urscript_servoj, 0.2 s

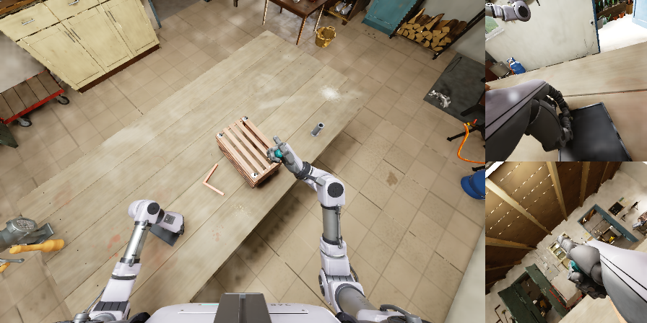R joints -6 12 125 98 -53 13, 416 -59 391, -14 99 4, 94 12 32, 0, tips 68 94 80, 21 32 67, 5 29 60, -10 28 57, -27 39 70. L joints -19 25 104 60 -99 -94, 190 317 13, -20 5 -98, 26 97 0, 0, tips 15 -40 108, 21 -51 110, 5 -44 68, -11 -41 60, -27 -38 55. Torso joints 702. Base. Head 0 69. Camera 216 0 869, 36 0 -93, 0 -100 0
servoj([-0.0984, 0.2064, 2.1903, 1.7169, -0.9227, 0.2254]) # right
rq_move(255) # right
set_thumb([0.068, 0.094, 0.080]) # right
set_index([0.021, 0.032, 0.067]) # right
set_middle([0.005, 0.029, 0.060]) # right
set_ring([-0.010, 0.028, 0.057]) # right
set_little([-0.027, 0.039, 0.070]) # right
servoj([-0.3354, 0.4450, 1.8079, 1.0391, -1.7331, -1.6436]) # left
rq_move(255) # left
set_thumb([0.015, -0.040, 0.108]) # left
set_index([0.021, -0.051, 0.110]) # left
set_middle([0.005, -0.044, 0.068]) # left
set_ring([-0.011, -0.041, 0.060]) # left
set_little([-0.027, -0.038, 0.055]) # left
set_torso([0.702])
set_base([0.000, 0.000, 0.0000])
set_head([-0.0006, 1.2015])

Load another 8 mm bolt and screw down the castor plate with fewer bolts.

servoj([-0.0970, 0.2069, 2.1927, 1.7108, -0.9248, 0.2277]) # right
rq_move(254) # right
set_thumb([0.064, 0.095, 0.080]) # right
set_index([0.021, 0.034, 0.064]) # right
set_middle([0.005, 0.033, 0.058]) # right
set_ring([-0.010, 0.030, 0.053]) # right
set_little([-0.027, 0.039, 0.068]) # right
servoj([-0.3499, 0.4722, 1.8550, 1.0718, -1.7388, -1.6064]) # left
set_thumb([0.016, -0.042, 0.108]) # left
set_index([0.021, -0.047, 0.108]) # left
